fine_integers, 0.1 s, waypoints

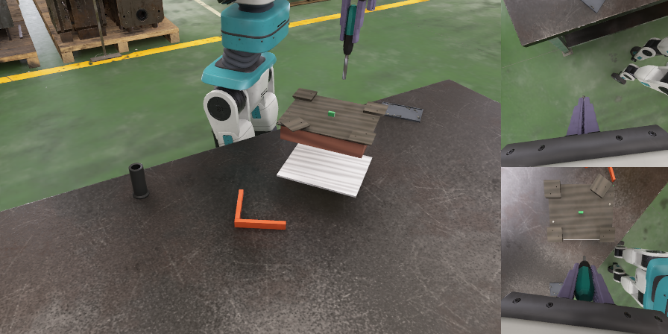R 424 -209 353, 0 0 -100, -99 16 0, 27. L 370 419 261, -1 1 -100, -71 -70 0, 2. Base. Camera 674 -1457 802, -33 73 -59, 91 41 0
42406,-20937,35274,20407,-23879,52,2679,36962,41923,26137,-28902,12139,219,161,0,0,0

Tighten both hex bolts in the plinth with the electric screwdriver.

40819,-24034,35293,19557,-24575,33,1703,39849,39139,26180,-28444,13110,149,9,0,0,0
